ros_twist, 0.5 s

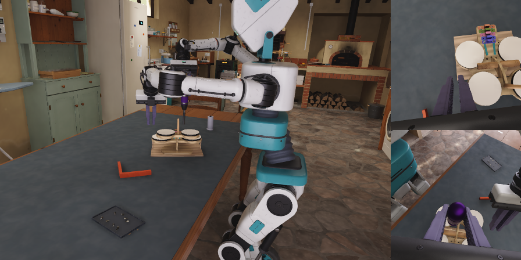R 418 -22 1086, -25 55 -80, 91 42 0, 35. L 560 48 947, 18 -37 -91, -90 -44 0, 13. Base. Camera -5 1240 1311, 27 -92 -29, -96 -29 4

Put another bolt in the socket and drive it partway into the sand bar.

right_twist: {linear: {x: -0.154, y: 0.168, z: -0.002}, angular: {x: 0.00, y: 0.00, z: 0.37}}
right_gripper: {position: 0.025}
left_twist: {linear: {x: -0.045, y: 0.224, z: 0.040}, angular: {x: 0.17, y: 0.08, z: 0.09}}
left_gripper: {position: 0.013}
cmd_vel: {linear: {x: 0.000, y: 0.000}, angular: {z: 0.000}}
